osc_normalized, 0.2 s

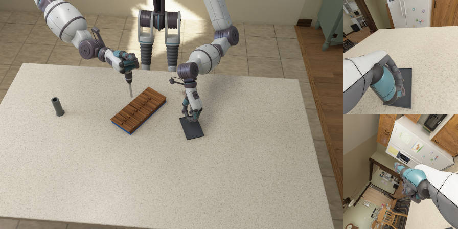R 732 31 508, -21 98 3, 98 21 -4, 0, tips 85 117 98, 32 44 79, 7 42 72. L 669 223 61, 18 -22 -96, -72 -69 3, 0, tips 24 -48 133, 28 -65 136, 9 -54 86. Base. Camera 1721 210 1376, -63 -4 -77, -8 100 1

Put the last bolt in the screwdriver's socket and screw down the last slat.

[0.000, 0.000, 0.000, 0.000, 0.000, 0.000, 1.00, 0.000, 0.000, 0.000, 0.000, 0.000, 0.000, 0.000, 0.000, 0.000, 0.046, -0.126, 0.078, -0.191, -0.089, -0.061, 1.00, 0.000, 0.000, 0.000, 0.000, 0.000, 0.000, 0.000, 0.000, 0.000, 0.000, 0.000, 0.000]
